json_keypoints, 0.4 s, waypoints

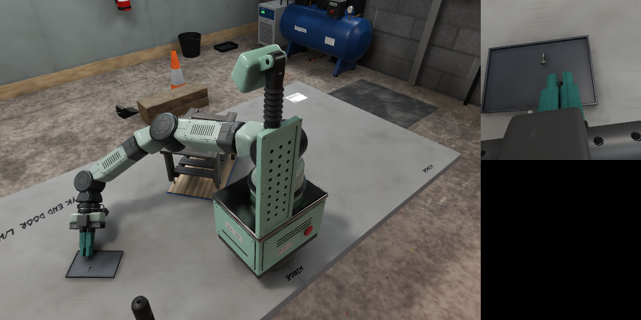R 325 467 781, -63 45 -63, 58 82 0, 6. Camera -491 473 1644, 63 -48 -61, -62 -79 -2
{"arm": {"points": [401.5, 412.8, 856.7, 317.9, 456.4, 781.4, 333.0, 477.7, 781.5]}}

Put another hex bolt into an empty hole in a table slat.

{"arm": {"points": [416.6, 309.3, 985.6, 365.1, 366.1, 892.7, 381.6, 377.4, 892.7]}}
